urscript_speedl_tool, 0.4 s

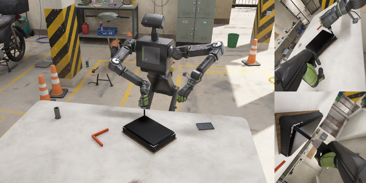R -2 977 1626, -67 12 -74, 75 8 -66, 0, tips 35 62 103, 20 36 69, 5 34 70, -9 31 65, -22 31 60. L 314 984 1668, 0 100 0, 84 0 54, 2, tips 17 -34 106, 18 -60 108, 6 -44 74, -10 -40 66, -21 -39 59. Base. Camera 1147, 0 47 88, 100 1 0

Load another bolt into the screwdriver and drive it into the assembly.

speedl(in_tool([-0.007, -0.001, -0.001, 0.00, 0.00, 0.00]), a=5) # right
rq_move(255) # right
set_thumb([0.000, 0.000, 0.000]) # right
set_index([0.000, 0.000, 0.000]) # right
set_middle([0.000, 0.000, 0.000]) # right
set_ring([0.000, 0.000, 0.000]) # right
set_little([0.000, 0.000, 0.000]) # right
speedl(in_tool([0.000, -0.002, 0.005, 0.00, 0.00, 0.00]), a=5) # left
rq_move(249) # left
set_thumb([0.000, 0.000, 0.000]) # left
set_index([0.000, 0.000, 0.000]) # left
set_middle([0.000, 0.000, 0.000]) # left
set_ring([0.000, 0.000, 0.000]) # left
set_little([0.000, 0.000, 0.000]) # left
set_base([0.000, 0.000, 0.000])
